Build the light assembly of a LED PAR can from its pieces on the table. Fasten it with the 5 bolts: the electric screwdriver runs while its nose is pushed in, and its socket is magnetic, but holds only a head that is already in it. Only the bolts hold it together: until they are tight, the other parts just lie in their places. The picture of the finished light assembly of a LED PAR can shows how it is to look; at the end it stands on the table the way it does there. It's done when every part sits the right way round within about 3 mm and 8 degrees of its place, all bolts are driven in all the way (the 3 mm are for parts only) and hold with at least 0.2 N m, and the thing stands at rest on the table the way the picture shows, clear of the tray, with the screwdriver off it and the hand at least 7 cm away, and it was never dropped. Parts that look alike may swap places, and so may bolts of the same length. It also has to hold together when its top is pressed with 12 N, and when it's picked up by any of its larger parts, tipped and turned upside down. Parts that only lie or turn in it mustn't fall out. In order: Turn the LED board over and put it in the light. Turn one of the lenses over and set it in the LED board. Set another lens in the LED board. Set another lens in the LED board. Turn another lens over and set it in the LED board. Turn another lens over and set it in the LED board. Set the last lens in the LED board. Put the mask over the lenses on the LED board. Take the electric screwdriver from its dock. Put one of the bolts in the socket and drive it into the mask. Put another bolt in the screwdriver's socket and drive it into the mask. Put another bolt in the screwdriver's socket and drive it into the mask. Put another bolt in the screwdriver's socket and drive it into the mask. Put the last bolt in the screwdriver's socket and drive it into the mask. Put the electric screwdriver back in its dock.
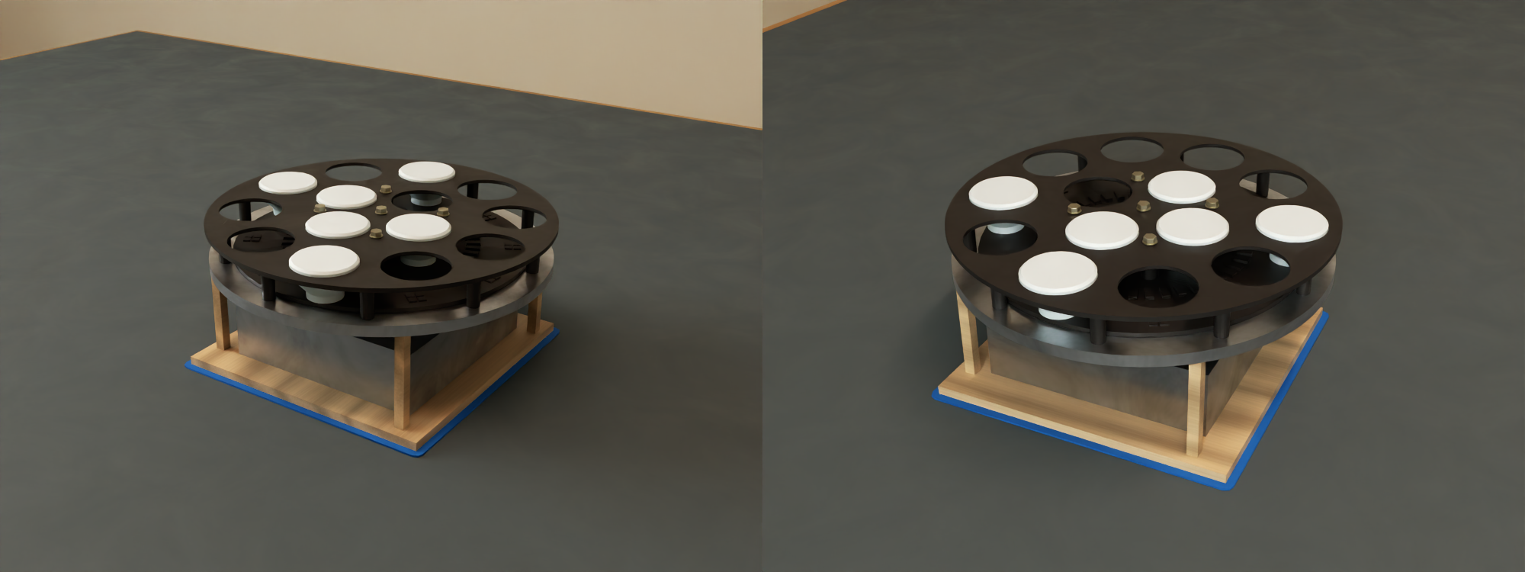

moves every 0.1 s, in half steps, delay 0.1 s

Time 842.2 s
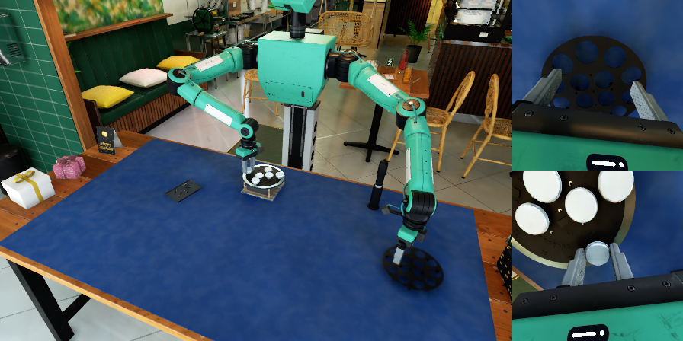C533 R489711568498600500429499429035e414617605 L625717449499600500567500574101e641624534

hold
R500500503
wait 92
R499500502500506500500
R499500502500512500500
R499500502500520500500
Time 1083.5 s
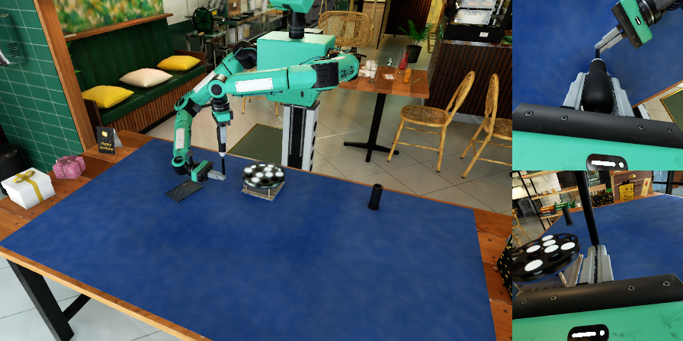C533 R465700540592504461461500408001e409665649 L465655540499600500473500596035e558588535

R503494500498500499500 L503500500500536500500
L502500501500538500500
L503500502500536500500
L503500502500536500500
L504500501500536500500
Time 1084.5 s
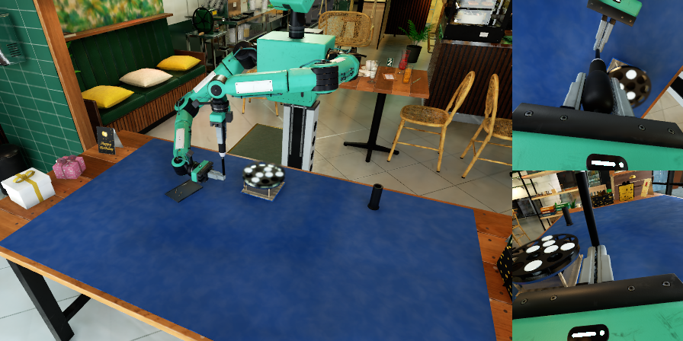C533 R465700540592503461461500408001e409665648 L464656540499600500520500598035e558590535

hold
L504498501500498500500
L504498501
hold
hold
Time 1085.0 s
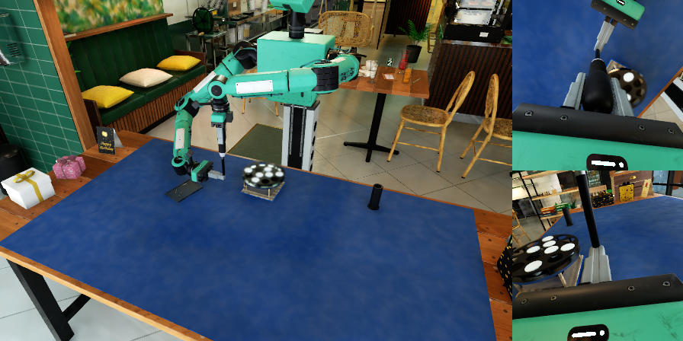C533 R465700540592503461461500408000e409665648 L465656540499600500515500599035e558590535

hold
hold
hold
hold
hold
hold
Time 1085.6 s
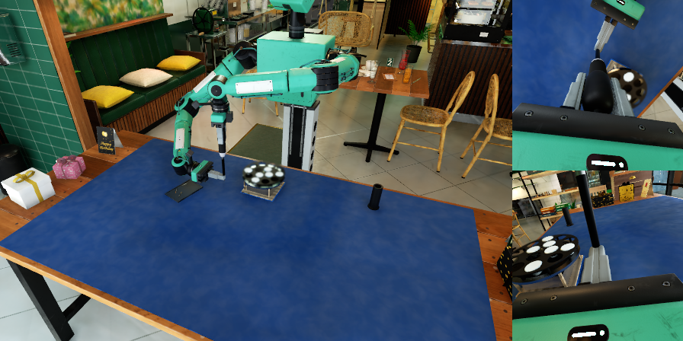C533 R465700540592503461461500408000e409665648 L465656540499600500515500599035e558590535

hold
hold
hold
hold
hold
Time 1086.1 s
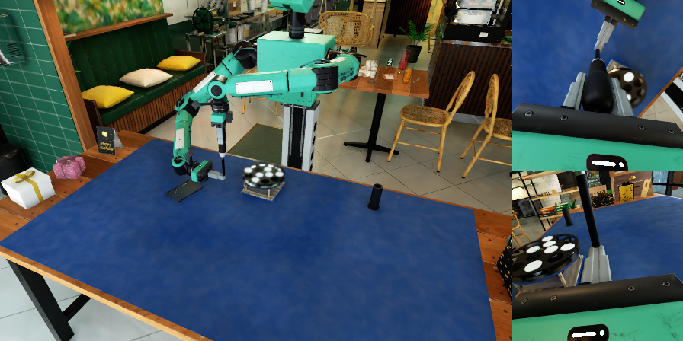C533 R465700540592503461461500408000e409665648 L465656540499600500515500599035e558590535

hold
hold
hold
hold
hold
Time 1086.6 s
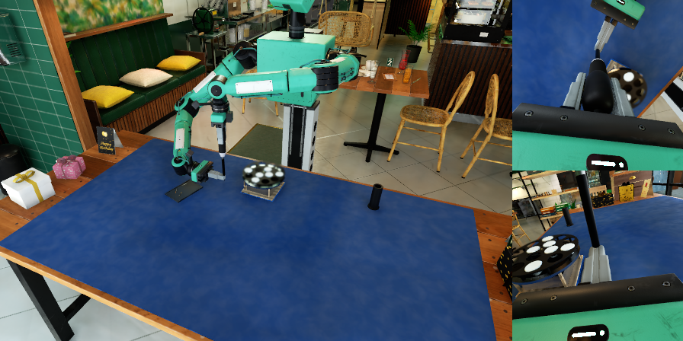C533 R465700540592503461461500408000e409665648 L465656540499600500515500599035e558590535

hold
hold
hold
hold
hold
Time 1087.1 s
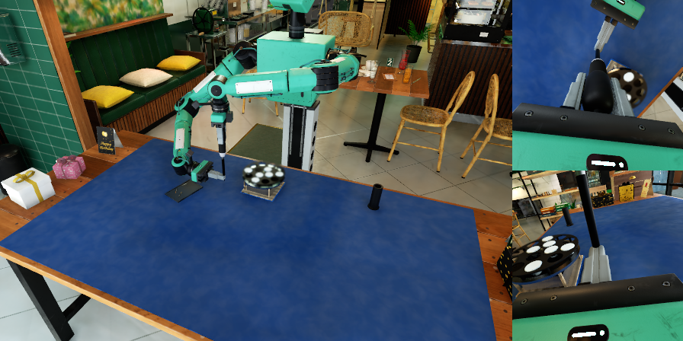C533 R465700540592503461461500408000e409665648 L465656540499600500515500599035e558590535

hold
R503498502500500500514
hold
hold
R502498501
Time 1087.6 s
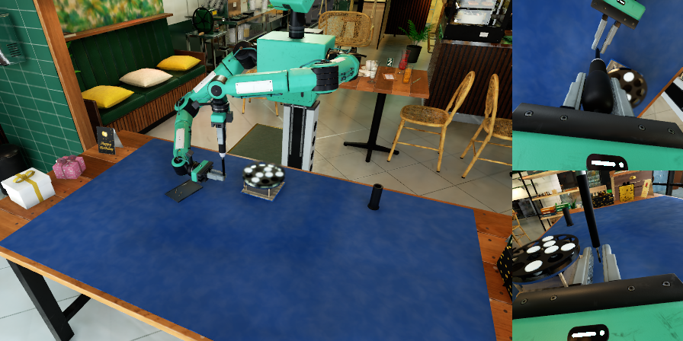C533 R465700540592503461461500408014e409665649 L465656540499600500515500599035e558590535

hold
hold
hold
hold
hold
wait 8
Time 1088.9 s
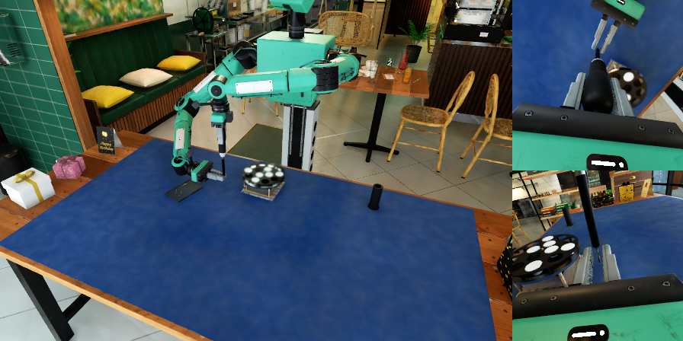C533 R465700540592503461461500408014e409665649 L465656540499600500515500599035e558590535

hold
hold
hold
hold
hold
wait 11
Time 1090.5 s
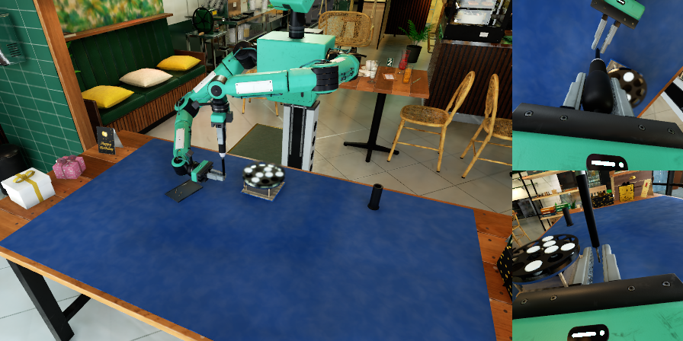C533 R465700540592503461461500408014e409665649 L465656540499600500515500599035e558590535

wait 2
L507496501
L514494498
L529492505
L547492517
L562496534
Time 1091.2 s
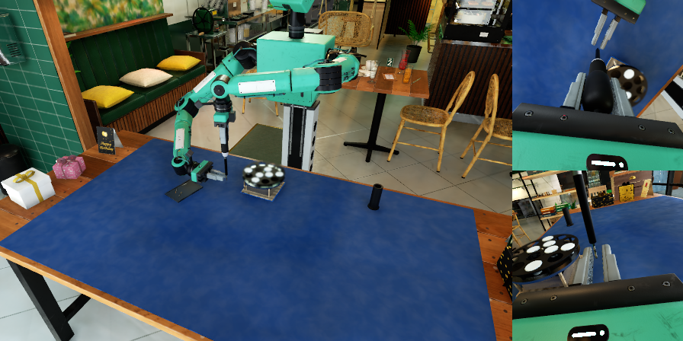C533 R464700540592503461461500408014e409665649 L468656540499600500515500599035e561590534

L574498549
L576500558
L575502560e548488487
L575502557501500498500
L574502554
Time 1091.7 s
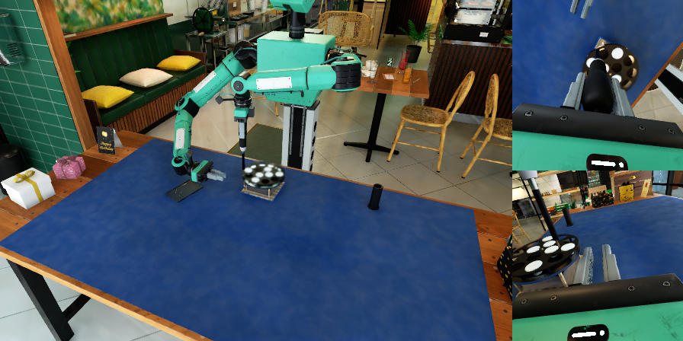C533 R465700540592503461461500408014e409665649 L489657555499600500515500599035e577586529

L563504546
L549506534
L532508521
L517508508
L506506502
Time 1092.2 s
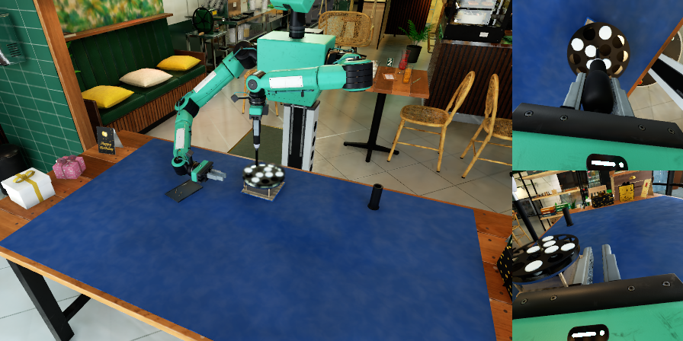C533 R465700540592503461461500408014e409665648 L500659563500600500515500599035e584586527

L502500501
hold
hold
hold
hold
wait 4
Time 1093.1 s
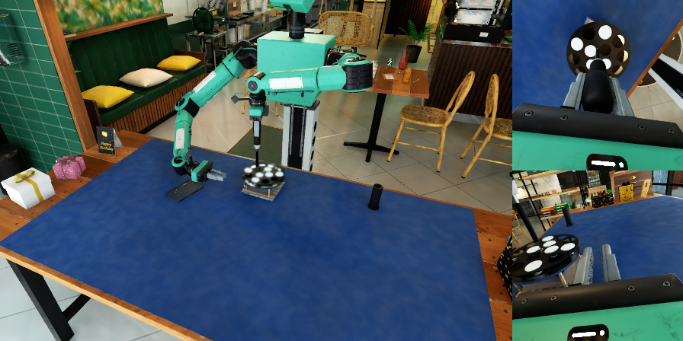C533 R465700540592503461461500408014e409665648 L499659563500600500515500599035e584586527

hold
hold
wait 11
L499500502
L496502502
L498502503
